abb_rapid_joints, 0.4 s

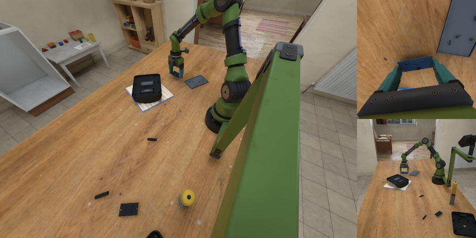R joints 49 38 29 98 -38 57 -104, 398 -205 45, 1 0 -100, -98 20 -1, 81. Camera 16 436 537, 29 -51 -81, -87 -49 0
MoveAbsJ [49.1,38.3,29.1,98.1,-38.4,57.3,-103.8], vmax, fine, tool0;
g_MoveTo 80.9;

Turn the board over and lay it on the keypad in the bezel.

MoveAbsJ [45.8,31.2,28.6,100.1,-32.8,58.9,-88.0], vmax, fine, tool0;
g_MoveTo 76.1;
